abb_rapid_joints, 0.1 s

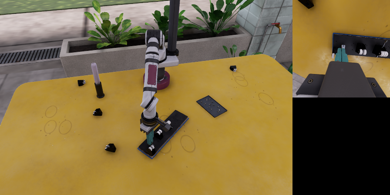R joints 15 54 71 -17 63 107, 491 -137 61, 1 0 -100, -65 76 -1, 0. Camera 1053 -237 860, -73 11 -68, 18 98 -2
MoveAbsJ [15.5,54.3,70.9,-17.5,63.4,106.9], vmax, fine, tool0;
g_MoveTo 0.3;

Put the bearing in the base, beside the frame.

MoveAbsJ [15.7,54.5,70.7,-17.4,63.4,106.7], vmax, fine, tool0;
g_MoveTo 0.1;
